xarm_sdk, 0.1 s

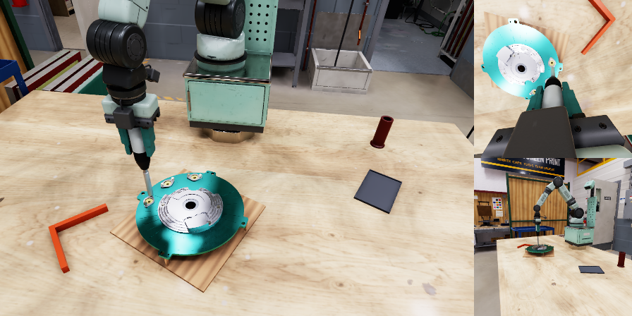R 413 -146 201, -1 0 -100, -2 -100 0, 35. Camera 916 107 600, -78 -6 -62, -11 99 3
arm.set_servo_cartesian([413.4, -146.0, 201.3, -179.9, 0.6, -1.2])
arm.set_gripper_position(315)

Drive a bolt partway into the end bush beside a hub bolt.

arm.set_servo_cartesian([412.9, -146.0, 199.7, -180.1, 0.6, -1.2])
arm.set_gripper_position(0)
